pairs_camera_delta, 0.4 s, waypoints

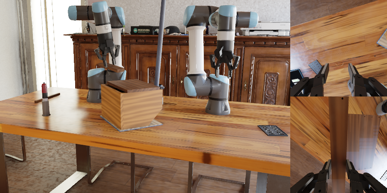R -183 -178 1517, 14 94 30, 88 -25 40, 36. L 359 -107 1354, -1 98 22, -82 -13 56, 49. Camera 491, 0 -98 -22

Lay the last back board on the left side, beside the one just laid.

R: position x=+11 y=-1 z=-3 rotation rx=+0.0 ry=-0.1 rz=-0.9 grip=-7 | L: position x=+0 y=+0 z=+0 rotation rx=+0.0 ry=+0.0 rz=+0.1
